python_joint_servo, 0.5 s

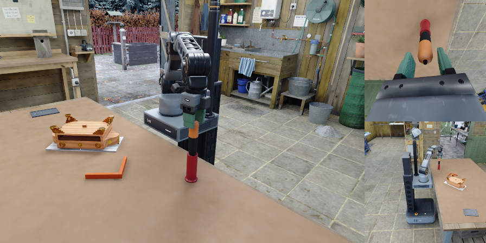R joints -58 37 64 0 79 137, 356 470 236, 0 -1 -100, -98 -19 0, 51. Torso joints 423. Base. Camera 903 994 549, -63 -67 -39, -74 68 3
arm.servo_j([-1.009, 0.650, 1.120, 0.004, 1.370, 2.391])
arm.gripper.move(0.051)
torso.move(0.423)
base.move(0.000, 0.000, 0.000)

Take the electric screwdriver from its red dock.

arm.servo_j([-1.010, 0.668, 1.197, 0.006, 1.274, 2.392])
arm.gripper.move(0.043)
base.move(0.000, 0.000, 0.001)
